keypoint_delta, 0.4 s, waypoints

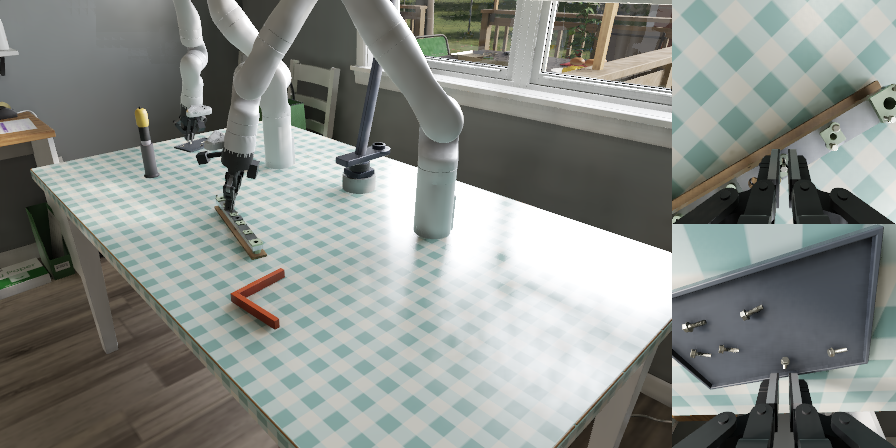R -557 541 1867, -26 91 33, -79 0 -62, 8. L -269 511 1171, -24 97 5, 6 -3 100, 6. Camera 1339, 0 44 90, 100 1 0

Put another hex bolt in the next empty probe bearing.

R500509500504500504497500498 L488500500522505494523505506
